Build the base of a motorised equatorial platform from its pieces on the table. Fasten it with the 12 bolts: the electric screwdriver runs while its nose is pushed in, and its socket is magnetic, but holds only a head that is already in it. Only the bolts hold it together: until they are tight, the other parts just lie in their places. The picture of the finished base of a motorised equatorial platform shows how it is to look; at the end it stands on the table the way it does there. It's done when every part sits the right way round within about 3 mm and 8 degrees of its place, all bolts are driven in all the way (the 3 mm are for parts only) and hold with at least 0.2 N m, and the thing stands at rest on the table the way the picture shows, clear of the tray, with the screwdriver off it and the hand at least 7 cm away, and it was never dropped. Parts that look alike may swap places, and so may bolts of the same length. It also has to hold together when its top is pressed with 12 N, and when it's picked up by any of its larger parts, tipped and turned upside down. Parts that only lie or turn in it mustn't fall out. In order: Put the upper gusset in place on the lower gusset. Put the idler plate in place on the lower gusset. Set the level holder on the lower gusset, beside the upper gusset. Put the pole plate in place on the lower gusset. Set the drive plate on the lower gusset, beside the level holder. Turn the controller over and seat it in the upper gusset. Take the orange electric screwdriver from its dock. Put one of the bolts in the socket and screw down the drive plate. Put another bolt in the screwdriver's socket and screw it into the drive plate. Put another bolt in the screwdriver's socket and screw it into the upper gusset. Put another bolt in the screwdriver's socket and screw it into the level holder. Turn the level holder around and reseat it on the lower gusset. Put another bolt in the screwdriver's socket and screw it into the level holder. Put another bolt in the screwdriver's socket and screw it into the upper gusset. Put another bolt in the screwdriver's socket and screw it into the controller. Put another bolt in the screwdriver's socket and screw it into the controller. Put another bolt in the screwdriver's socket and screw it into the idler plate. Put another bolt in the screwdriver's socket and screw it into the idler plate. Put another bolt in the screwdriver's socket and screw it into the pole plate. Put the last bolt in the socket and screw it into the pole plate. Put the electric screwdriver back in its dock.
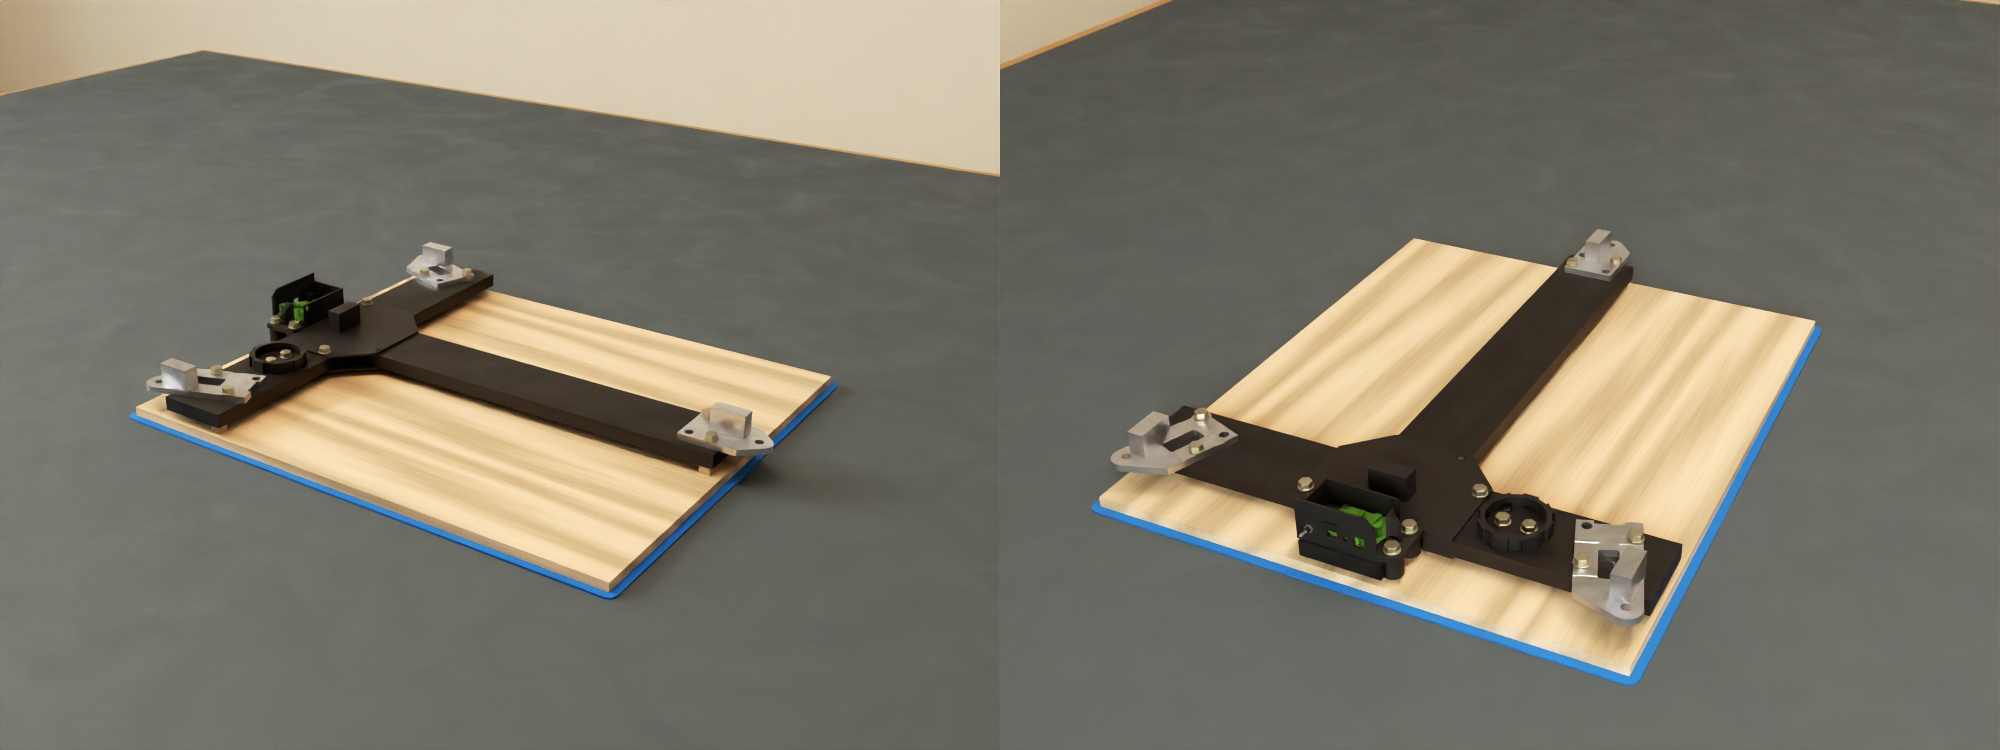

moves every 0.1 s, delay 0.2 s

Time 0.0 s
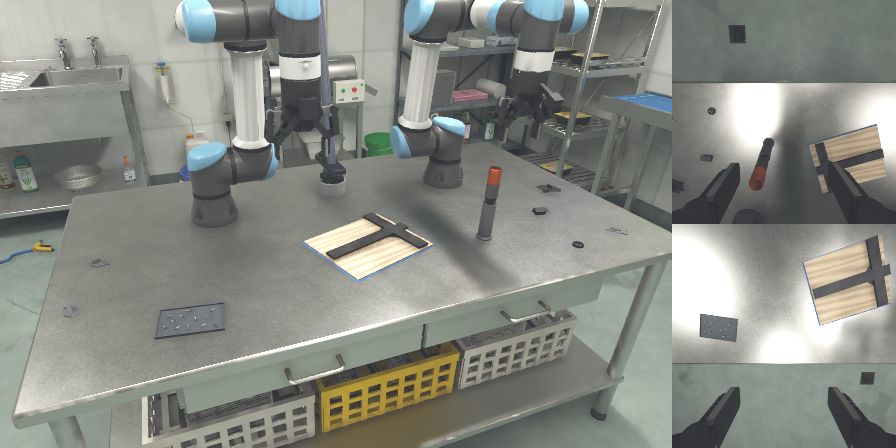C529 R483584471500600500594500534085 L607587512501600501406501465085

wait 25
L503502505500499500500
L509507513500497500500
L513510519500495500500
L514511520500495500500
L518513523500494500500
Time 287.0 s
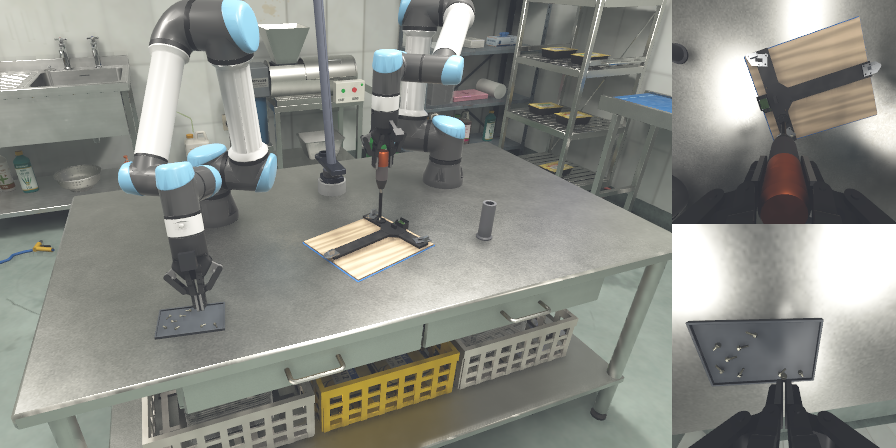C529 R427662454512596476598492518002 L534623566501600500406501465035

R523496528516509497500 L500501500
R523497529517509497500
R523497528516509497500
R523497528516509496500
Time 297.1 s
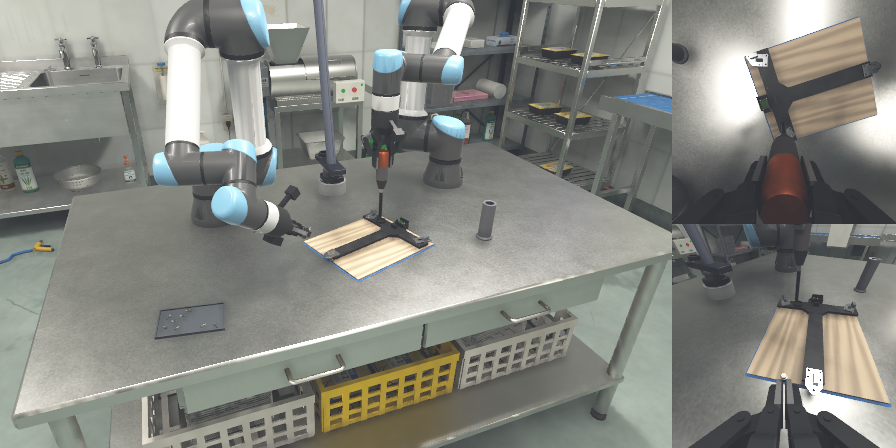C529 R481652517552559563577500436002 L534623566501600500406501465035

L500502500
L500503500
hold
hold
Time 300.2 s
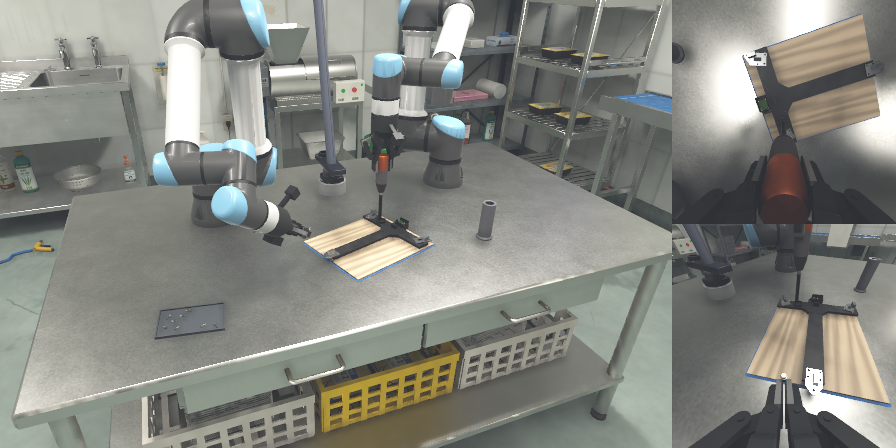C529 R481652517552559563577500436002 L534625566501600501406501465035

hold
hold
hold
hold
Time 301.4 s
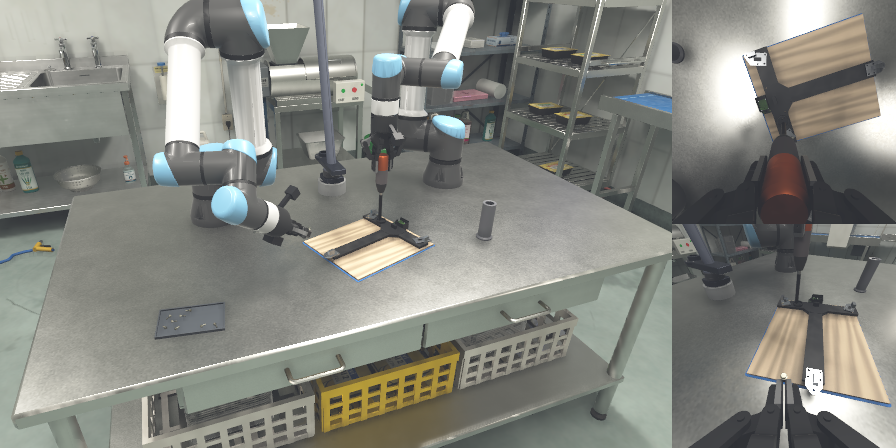C529 R481652517552559563577500436002 L534625565501600501406501465035

hold
hold
hold
hold
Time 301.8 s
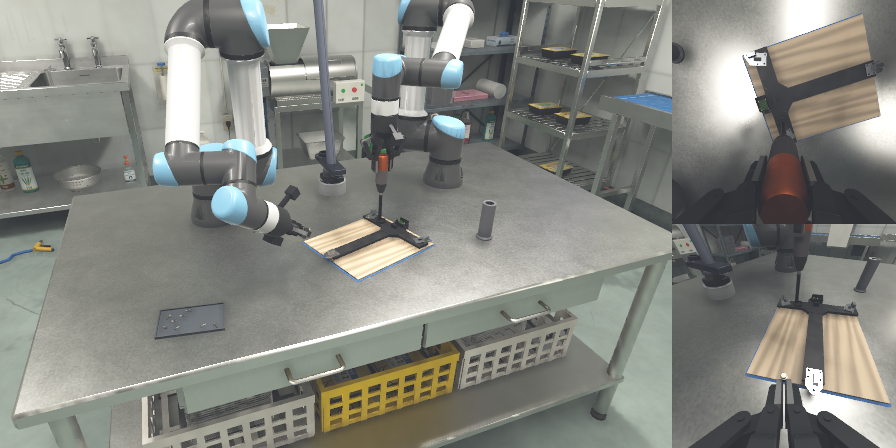C529 R481652517552559563577500436002 L534625565501600501406501465035

hold
hold
hold
hold
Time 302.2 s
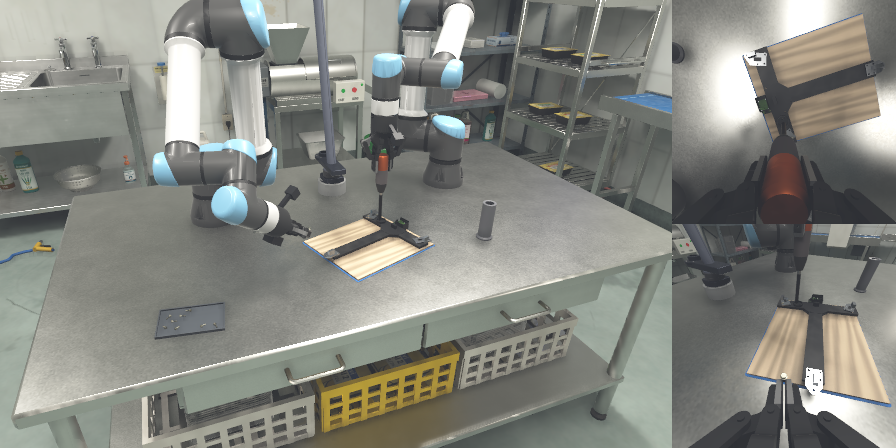C529 R481652517552559563577500436002 L534625565501600501406501465035

hold
hold
hold
hold
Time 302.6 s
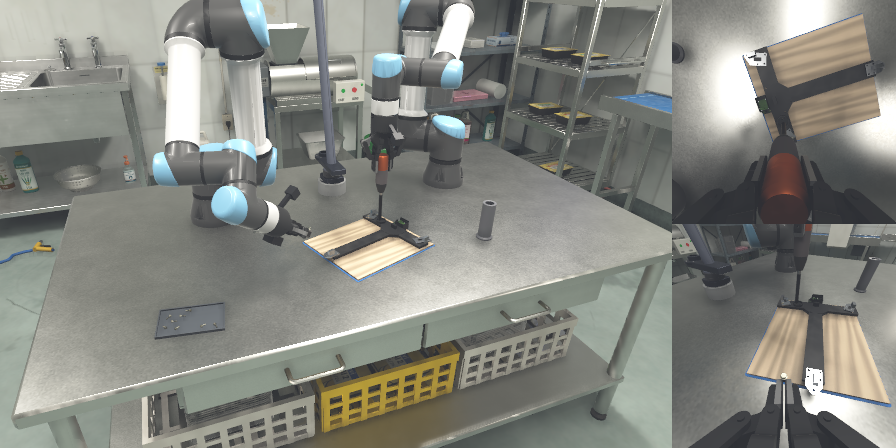C529 R481652517552559563577500436002 L534625565501600501406501465035

hold
hold
hold
hold
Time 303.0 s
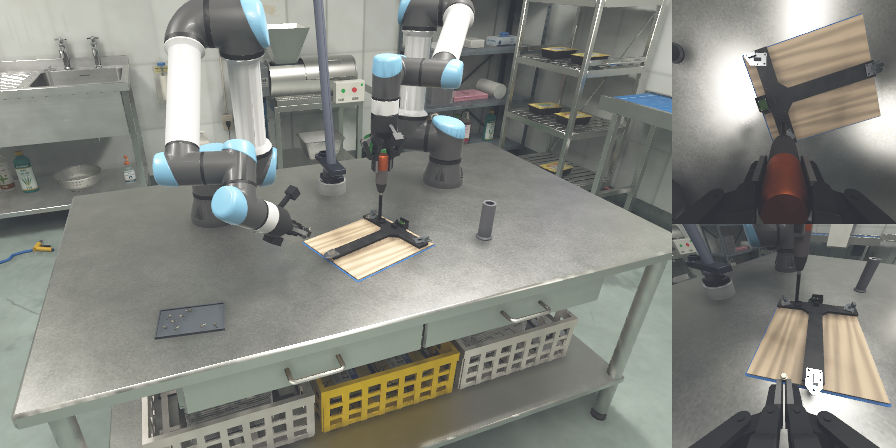C529 R481652517552559563577500436002 L534625565501600501406501465035

hold
L500507501
hold
hold
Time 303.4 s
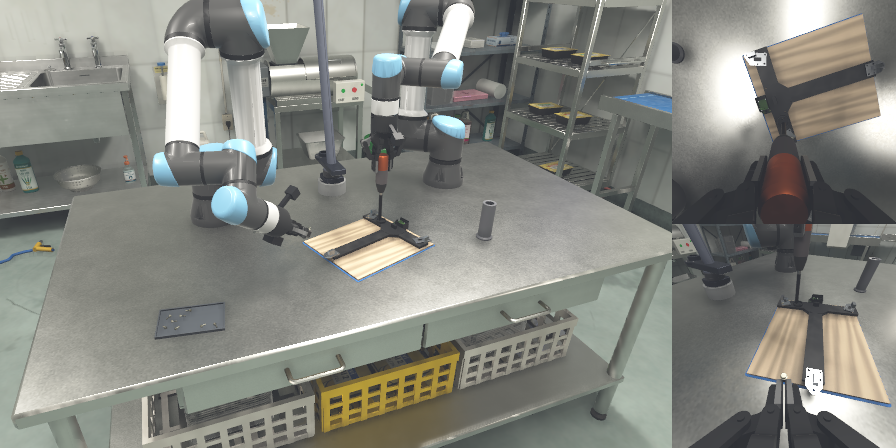C529 R481652517552559563577500436002 L534625565501600501406501465035

hold
hold
hold
hold
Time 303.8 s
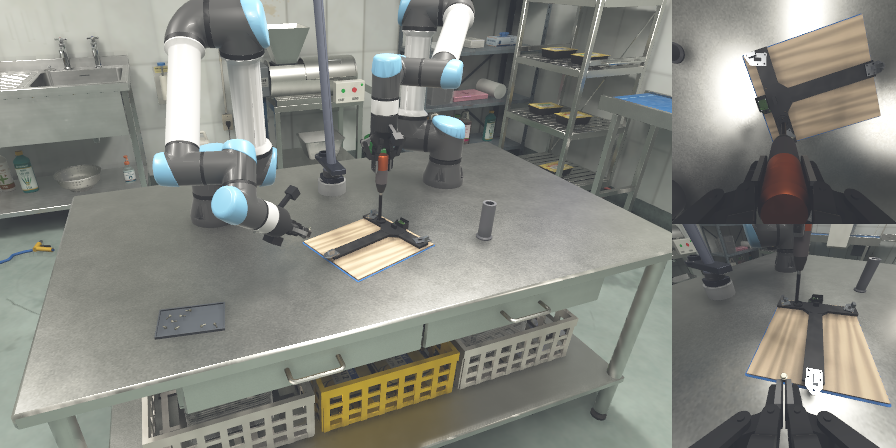C529 R481652517552559563577500436002 L534625565501600501406501465035

hold
hold
hold
hold
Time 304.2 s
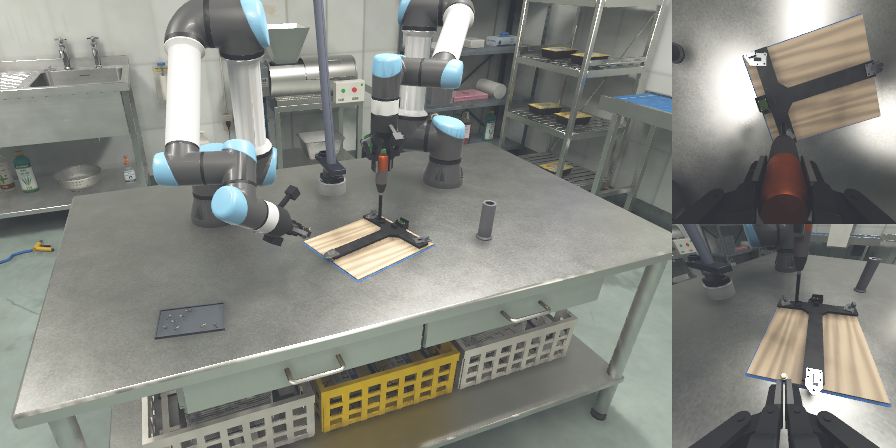C529 R481652517552559563577500436002 L534625565501600501406501465035

hold
hold
hold
L501508501
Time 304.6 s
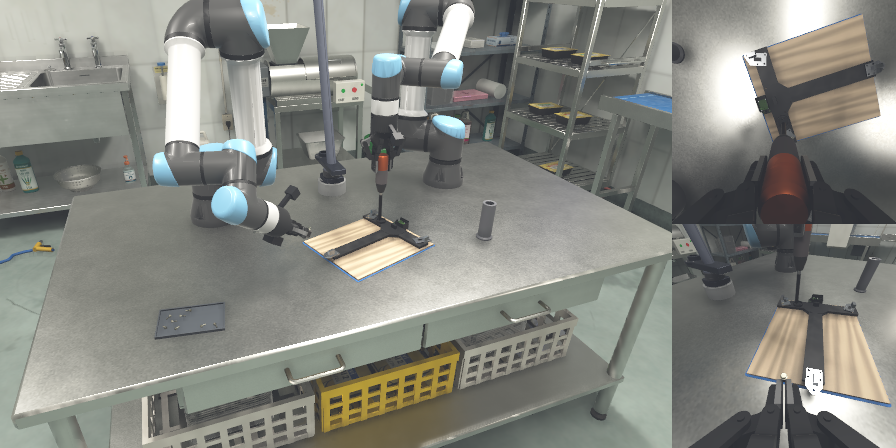C529 R481652517552559563577500436002 L534625565501600501406501465035

hold
hold
hold
hold
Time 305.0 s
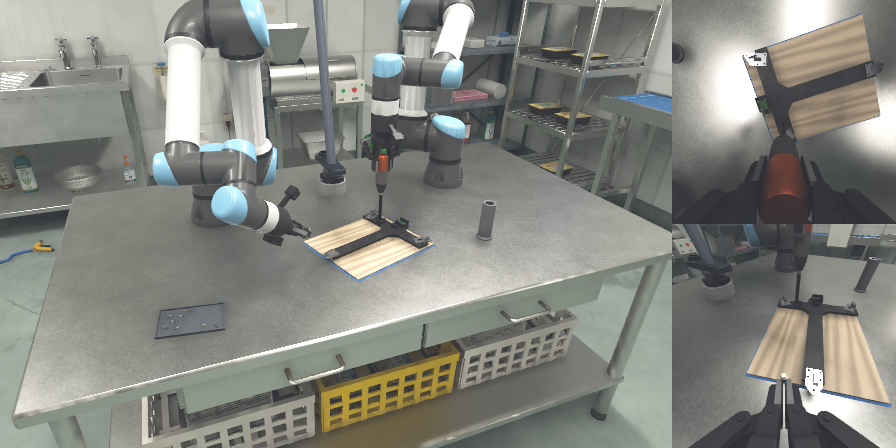C529 R481652517552559563577500436002 L534625565501600501406501465035

hold
hold
hold
hold
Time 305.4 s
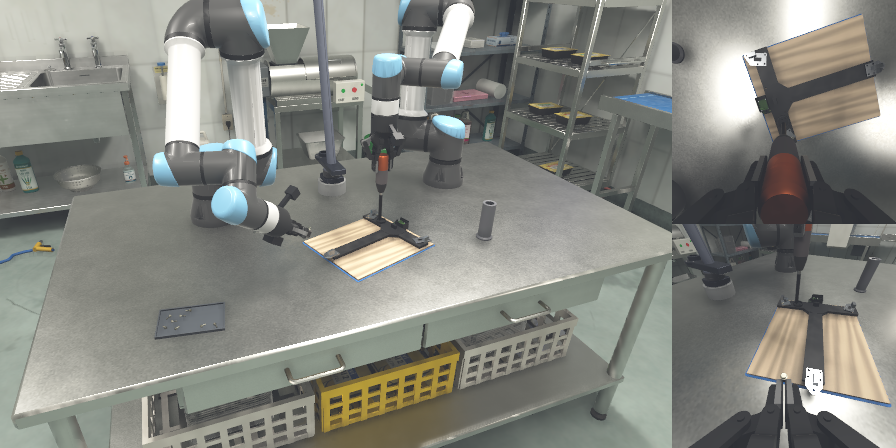C529 R481652517552559563577500436002 L534625565501600501406501465035

hold
hold
L500509501
hold
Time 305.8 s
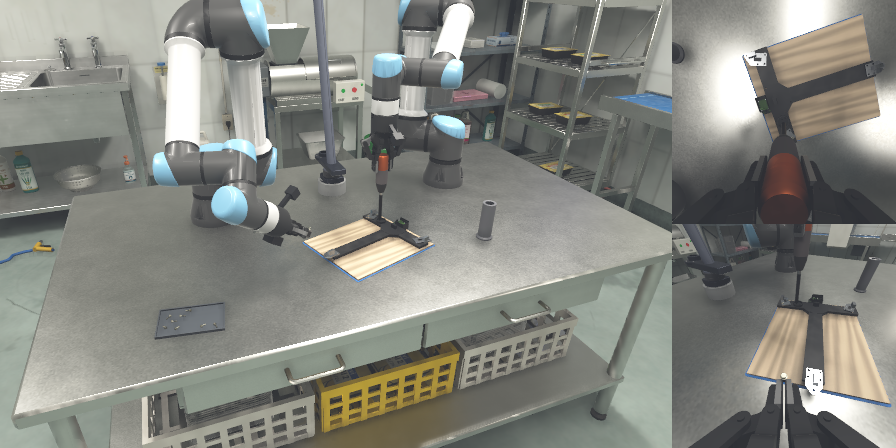C529 R481652517552559563577500436002 L534625565501600501406501465035

hold
hold
hold
hold
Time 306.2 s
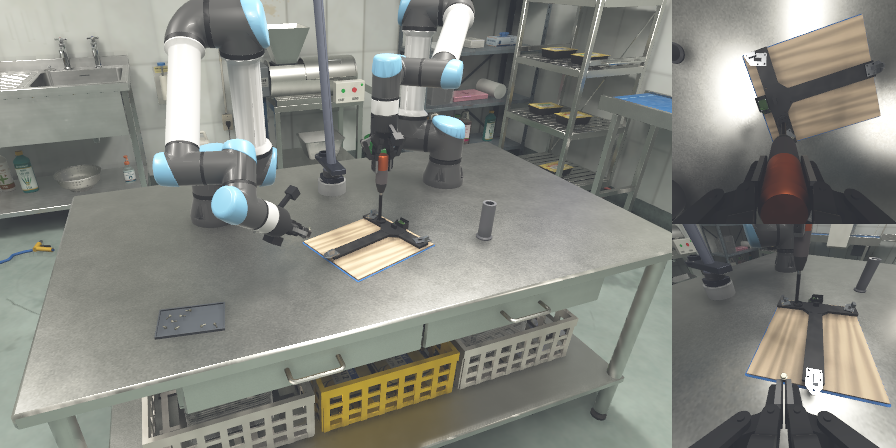C529 R481652517552559563577500436002 L534625565501600501406501465035

hold
hold
hold
hold
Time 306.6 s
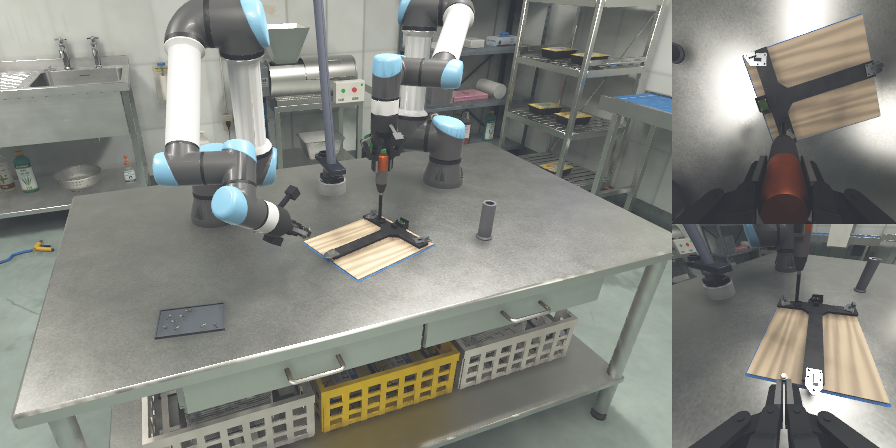C529 R481652517552559563577500436002 L534625565501600501406501465035

hold
hold
hold
hold
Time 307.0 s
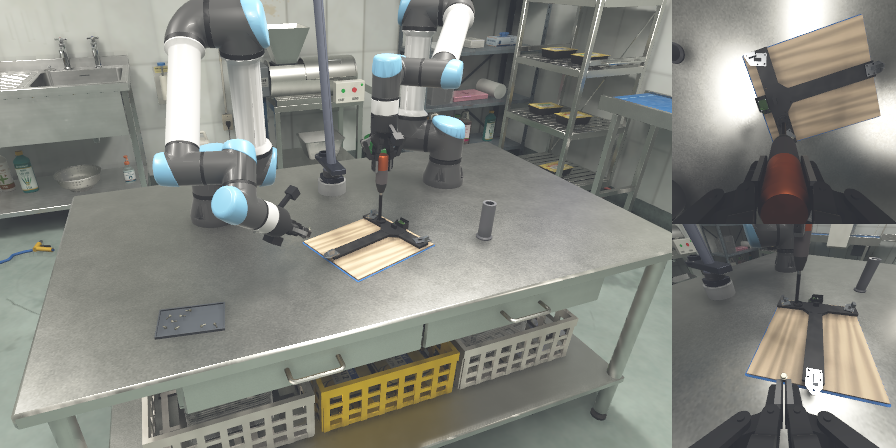C529 R481652517552559563577500436002 L534625565501600501406501465035

hold
hold
hold
hold
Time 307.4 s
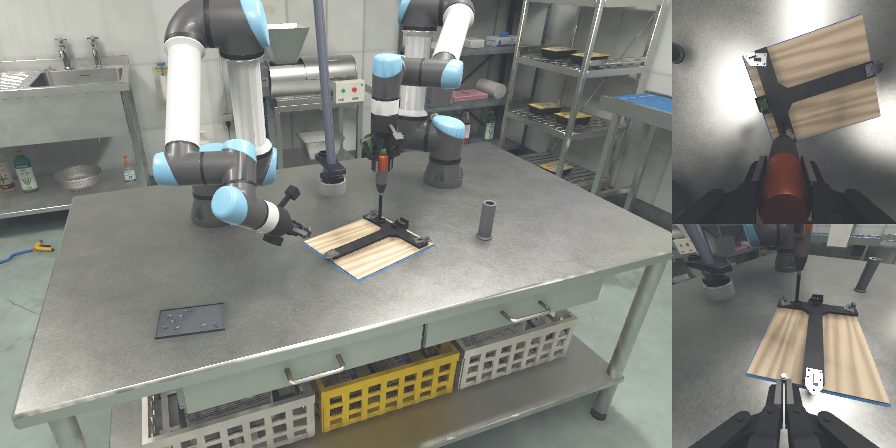C529 R481652517552559563577500436002 L534625565501600501406501465035

hold
hold
hold
hold
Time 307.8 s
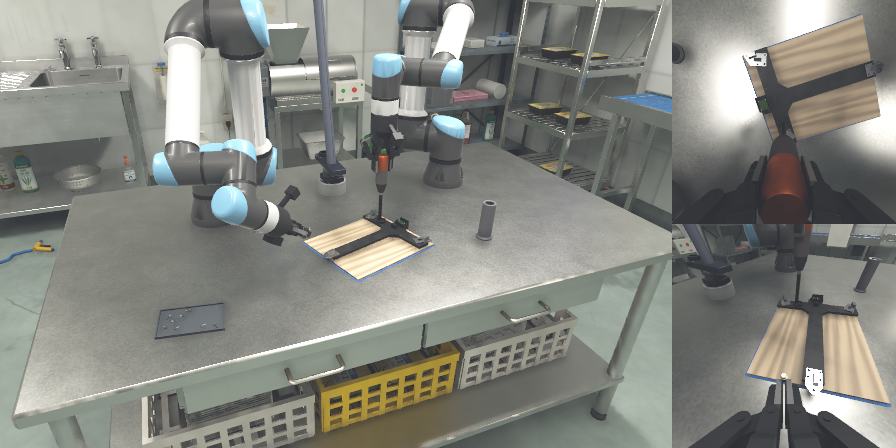C529 R481652517552559563577500436002 L534625565501600500406501465035

hold
hold
hold
hold
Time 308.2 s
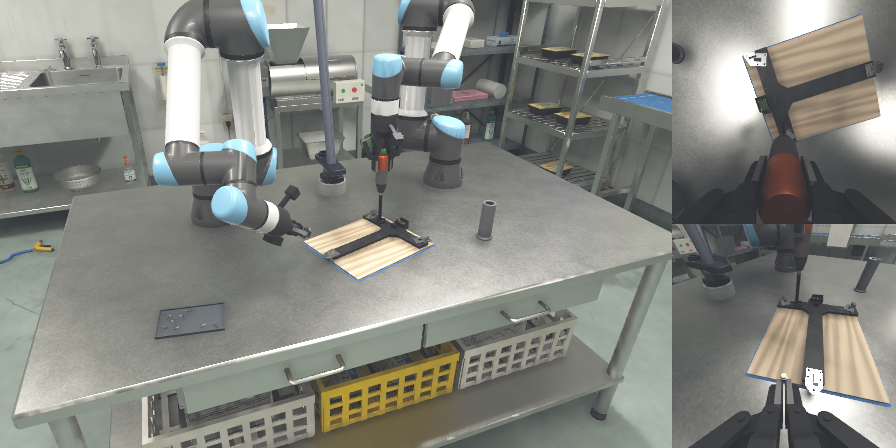C529 R481652517552559563577500436002 L534625565501600500406501465035

hold
hold
hold
hold
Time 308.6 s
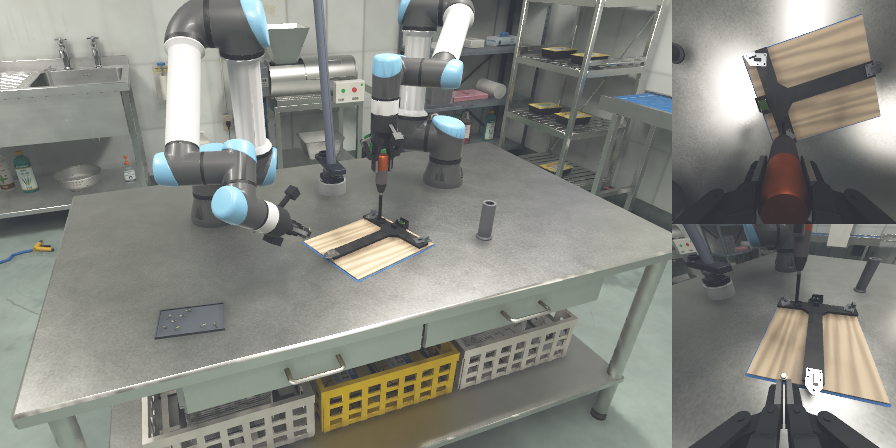C529 R481652517552559563577500436002 L534625565501600500406501465035

hold
hold
hold
hold
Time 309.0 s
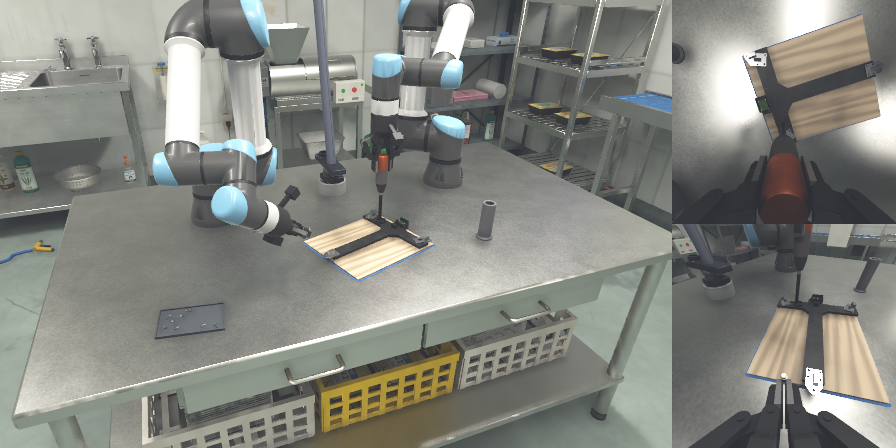C529 R481652517552559563577500436002 L534625565501600500406501465035

hold
hold
hold
hold
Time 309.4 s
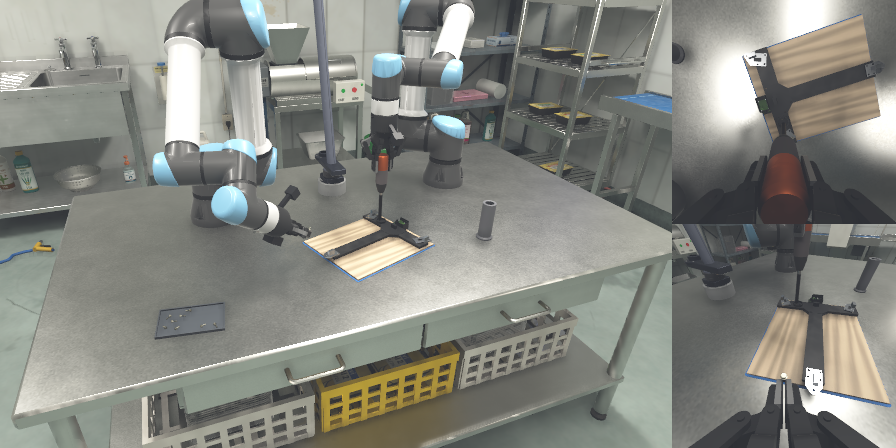C529 R481652517552559563577500436002 L534625565501600500406501465035

hold
hold
hold
hold
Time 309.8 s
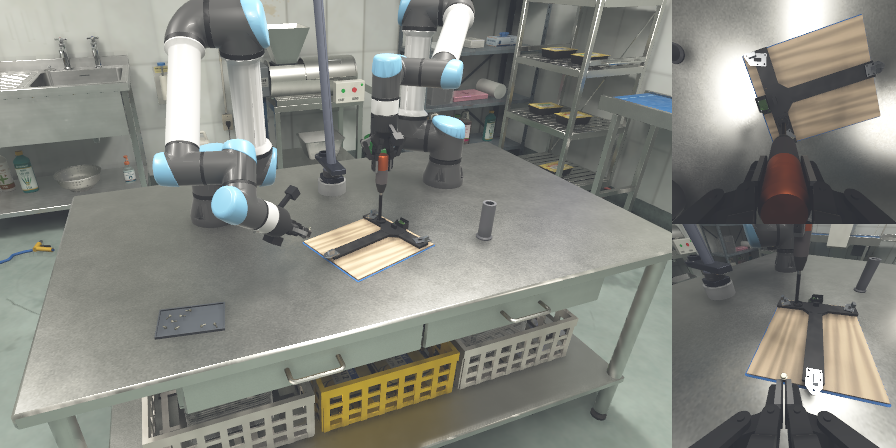C529 R481652517552559563577500436002 L534625565501600500406501465035

hold
hold
hold
hold
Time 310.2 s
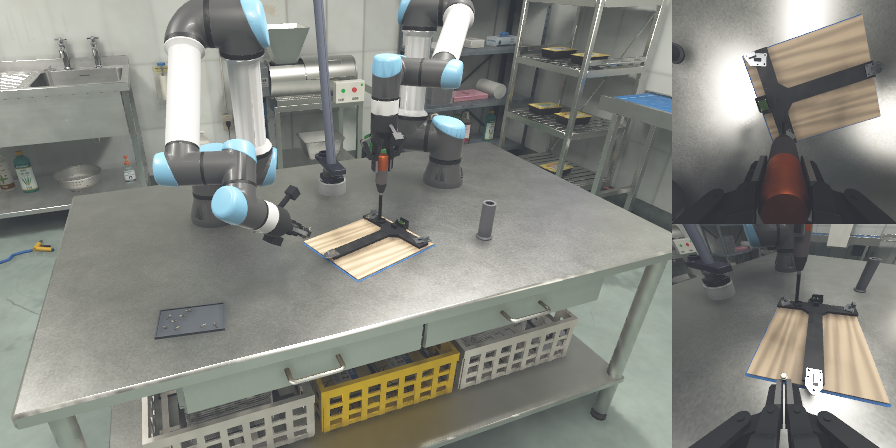C529 R481652517552559563577500436002 L534625565501600500406501465035

hold
hold
hold
hold
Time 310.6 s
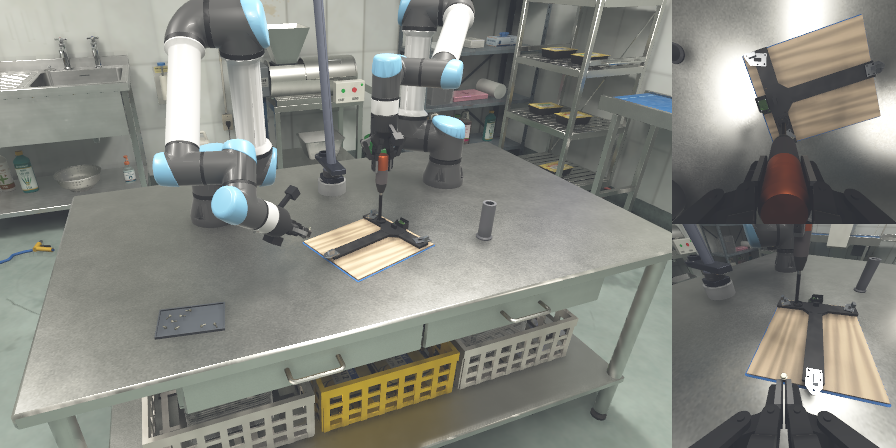C529 R481652517552559563577500436002 L534625565501600500406501465035

hold
hold
hold
hold
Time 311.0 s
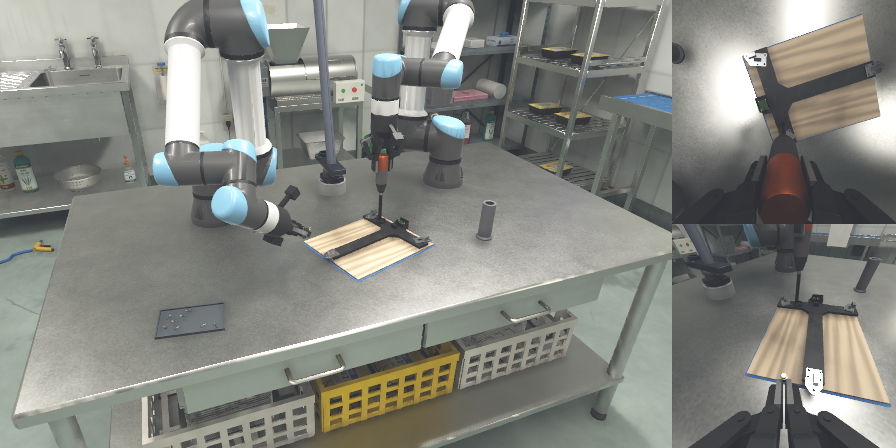C529 R481652517552559563577500436002 L534625565501600500406501465035

hold
hold
hold
hold
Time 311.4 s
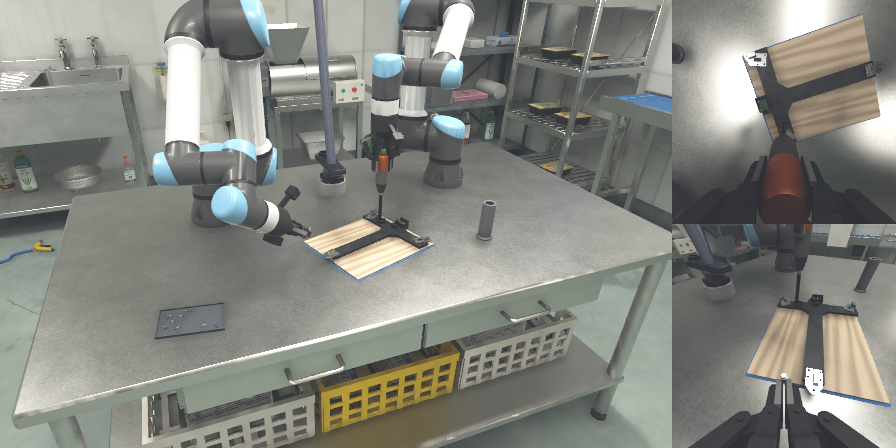C529 R481652517552559563577500436002 L534625565501600500406501465035

hold
hold
hold
hold
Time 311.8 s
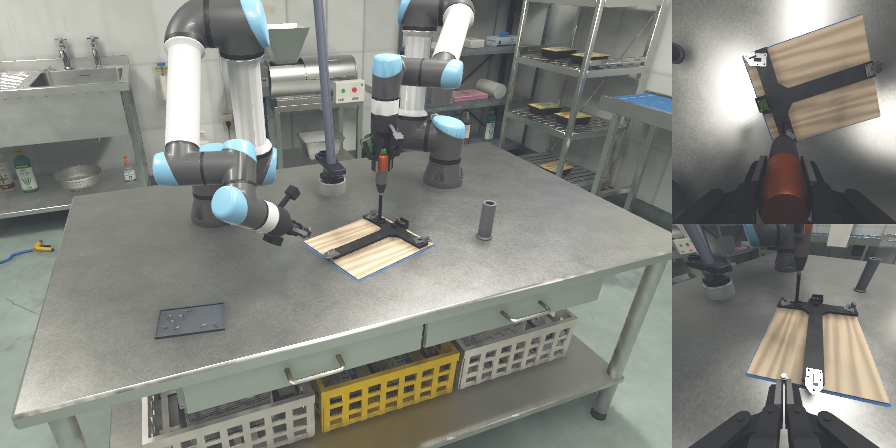C529 R481652517552559563577500436002 L534625565501600500406501465035

hold
hold
hold
hold
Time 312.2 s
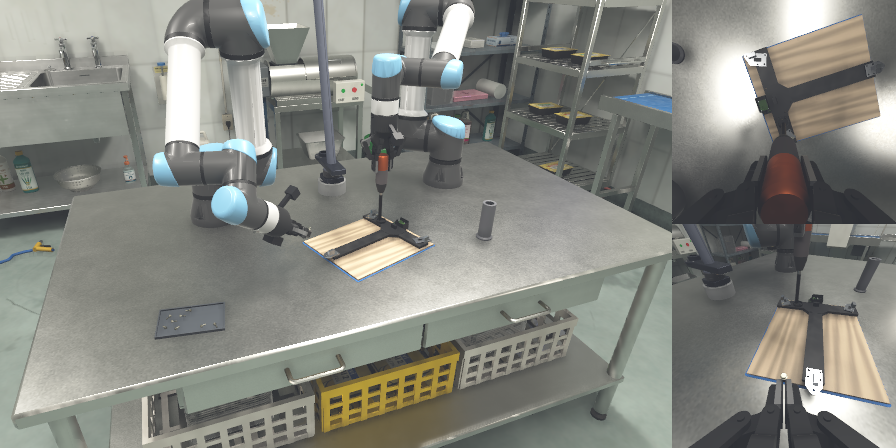C529 R481652517552559563577500436002 L534625565501600500406501465035

hold
hold
hold
hold
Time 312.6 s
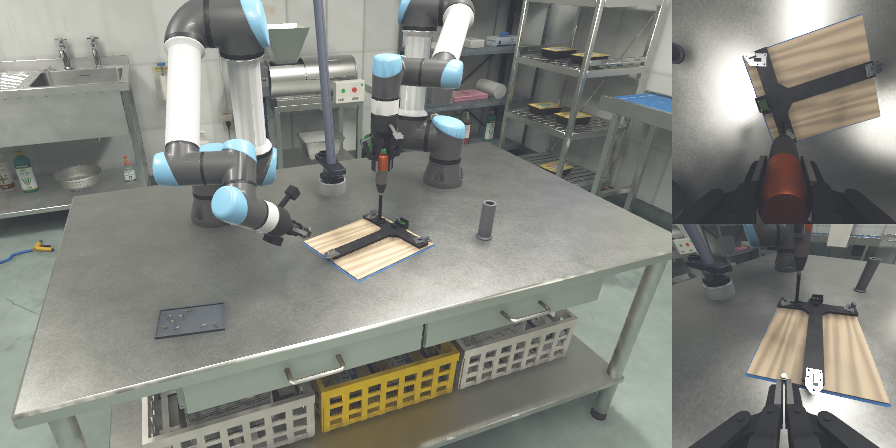C529 R481652517552559563577500436002 L534625565501600500406501465035

hold
hold
hold
hold
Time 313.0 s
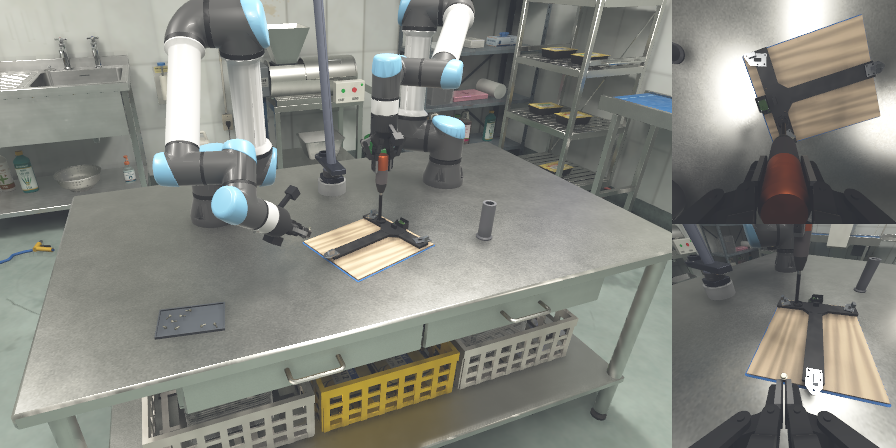C529 R481652517552559563577500436002 L534625565501600500406501465035

L500507501
L500505501
L500502501
L500500501
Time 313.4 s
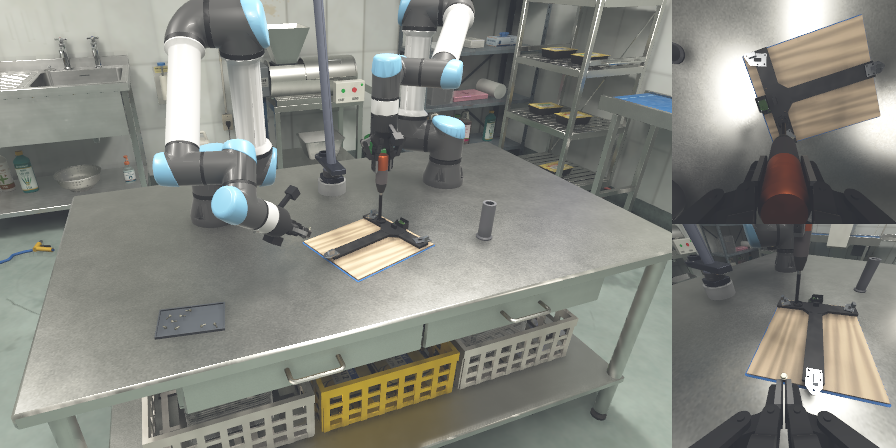C529 R481652517552559563577500436002 L534625565501600500406501465035

L500498500
L500497500
L500494500
L500489500
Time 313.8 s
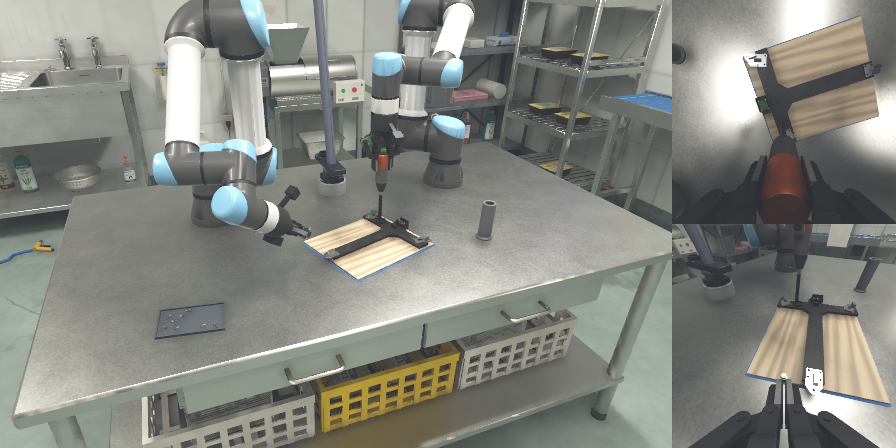C529 R481652517552559563577500436002 L534624565501600500406501465035

L500485500
L500484500
L500484500
L500487500
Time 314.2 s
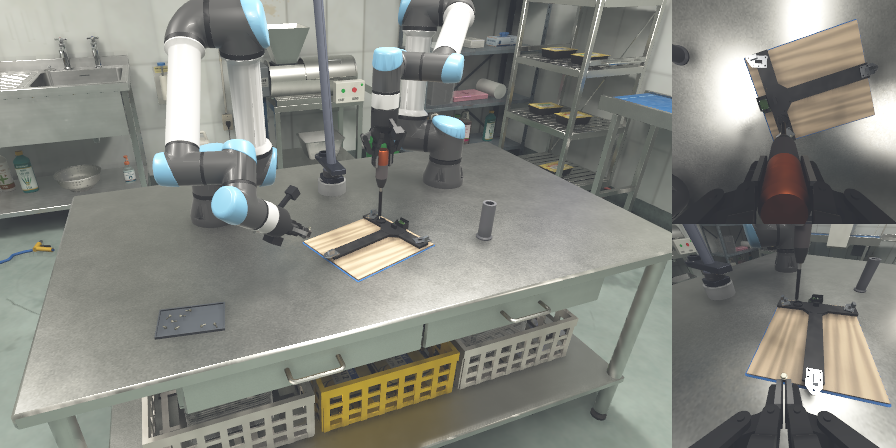C529 R481652517552559563577500436002 L534620565501600500406501465035

L500493500
L500497500
hold
hold
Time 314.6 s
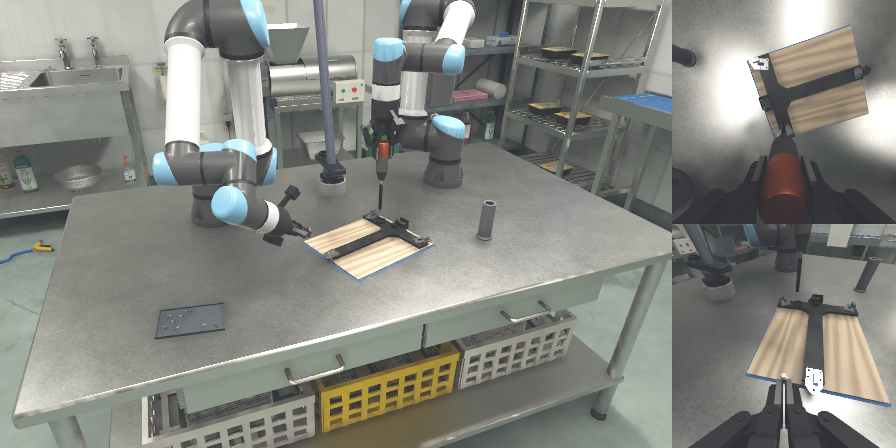C529 R481652517552559563577500436002 L534615565501600500406501465035

hold
hold
hold
hold
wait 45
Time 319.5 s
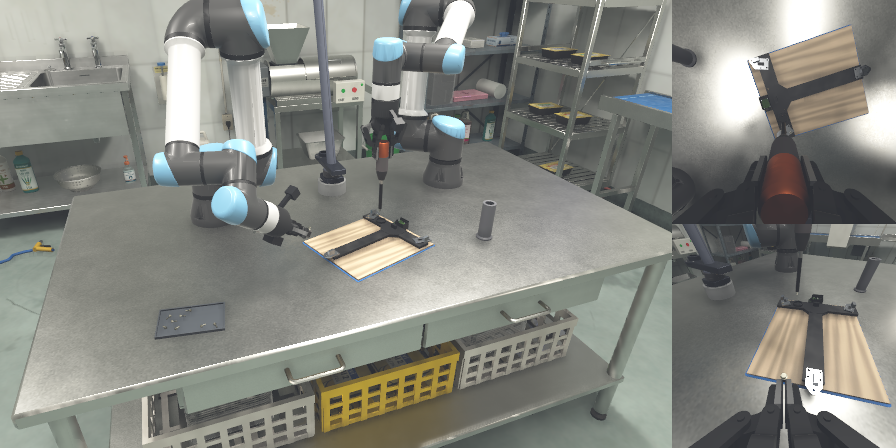C529 R481652517552559563577500436002 L534615565501600500406501465035

hold
hold
hold
hold
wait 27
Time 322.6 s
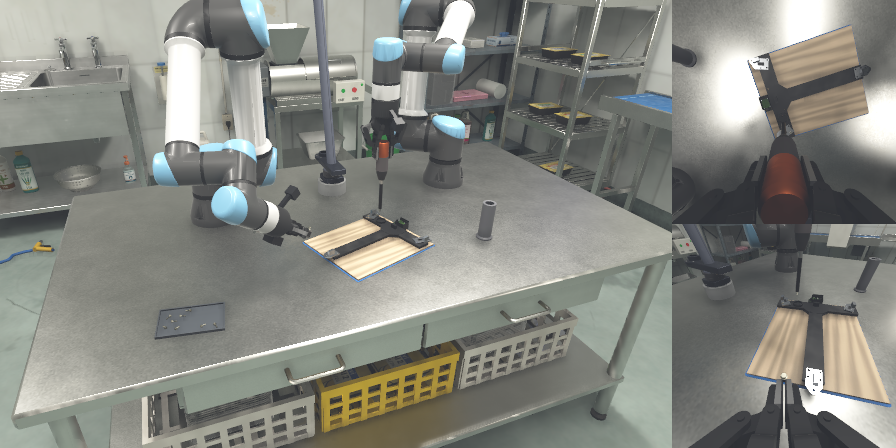C529 R481652517552559563577500436002 L534615565501600500406501465035

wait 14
L497499499
L493499499
L487500498
L482500496
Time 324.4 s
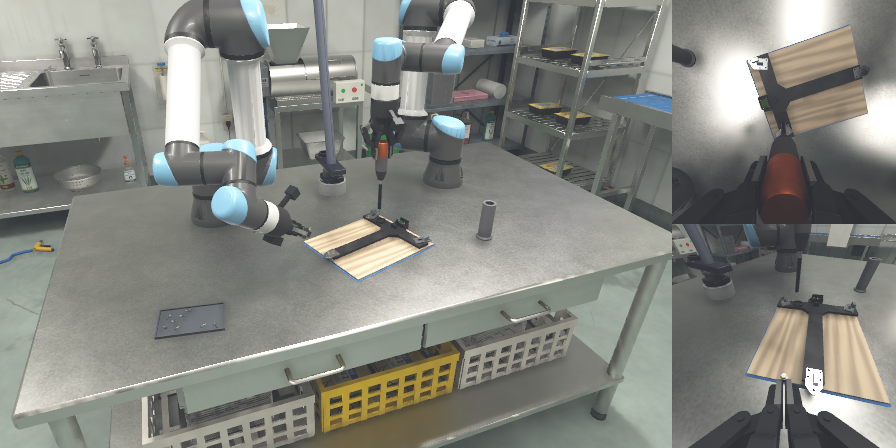C529 R481652517552559563577500436002 L533615565501600500406501465035

L478499496
L477499497
L480499497
L485499498
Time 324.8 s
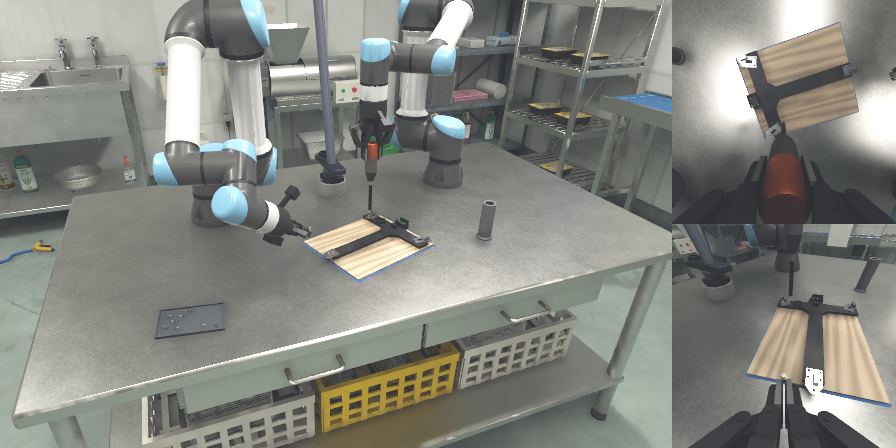C529 R481652517551559563577500436002 L524616564501600500406501465035

L491499498
hold
L499499500
hold
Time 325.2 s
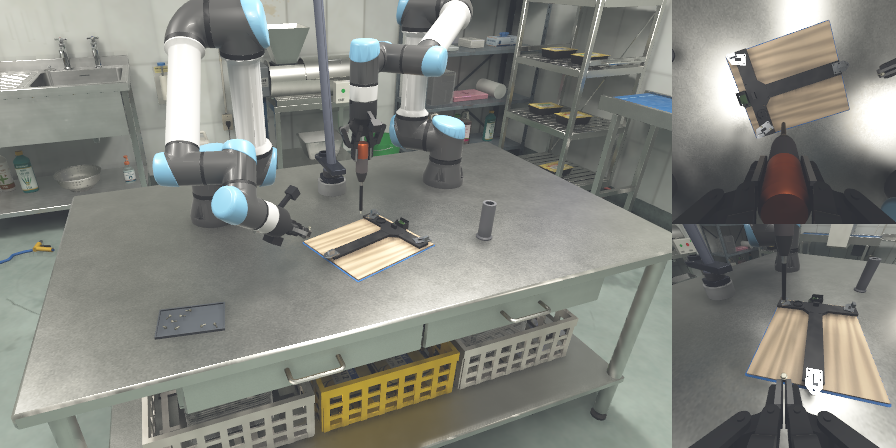C529 R481652517551559563577500436002 L519616563501600500406501465035

hold
hold
hold
hold
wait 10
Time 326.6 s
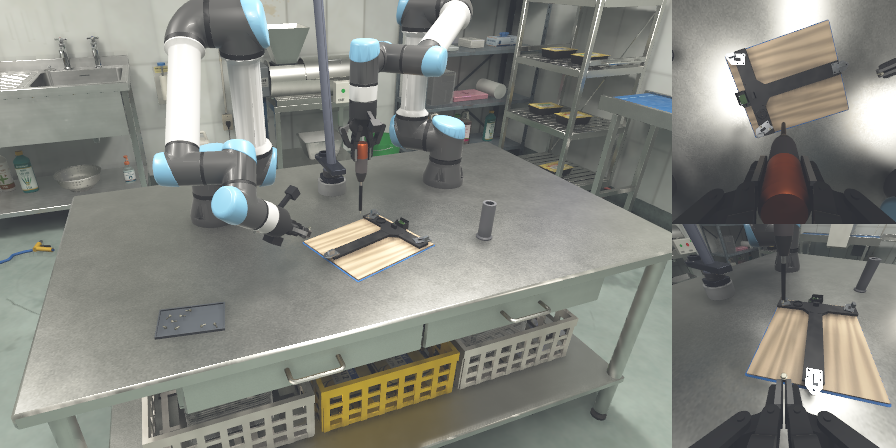C529 R480652517552559563577500436002 L519616563501600500406501465035

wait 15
L502499500
L508499498
L516499496
L525500493
L531502492
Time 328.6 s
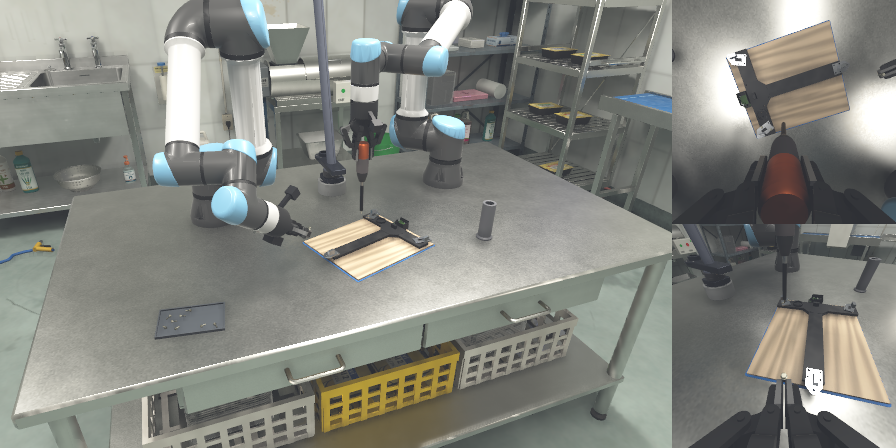C529 R481652517552559563577500436002 L520616563501600500406501465035

L532505492
L525507493499500499500
L513510496
L503509499
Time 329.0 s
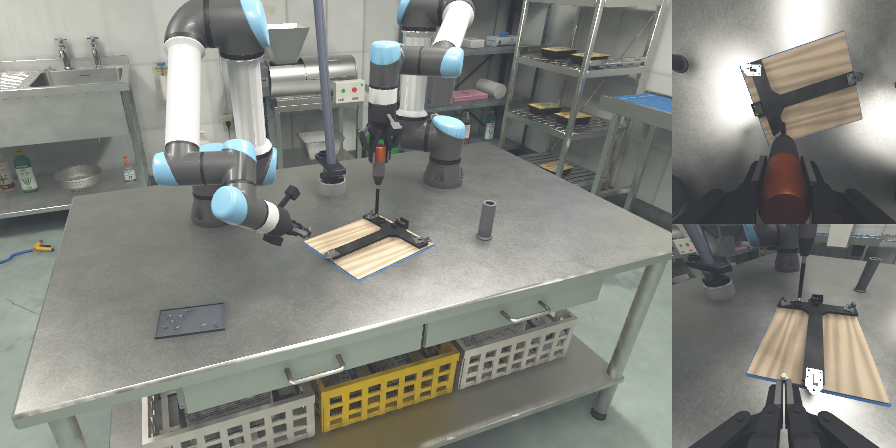C529 R480652517552559562577500436002 L533617559500600500406500465035

L499505501
hold
hold
L500499500
